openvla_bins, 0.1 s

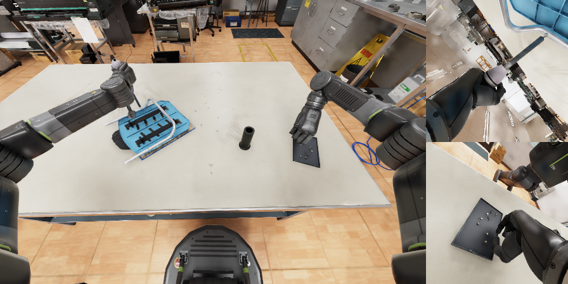R 354 -8 591, -6 59 80, -39 73 -57, 0, tips 18 36 106, 18 58 108, 7 44 74, -10 40 66, -21 39 59. L -407 -275 588, -86 -36 37, -52 61 -60, 0, tips 36 -62 104, 20 -35 72, 6 -34 71, -9 -29 67, -21 -28 66. Base. Camera 1252, 0 -59 -81

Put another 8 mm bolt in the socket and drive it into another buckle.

128 128 128 128 128 128 0 128 128 128 128 128 128 128 128 128 128 128 128 128 128 128 128 127 129 128 128 128 0 128 128 128 128 128 128 128 128 128 128 128 128 128 128 128 128 128 128
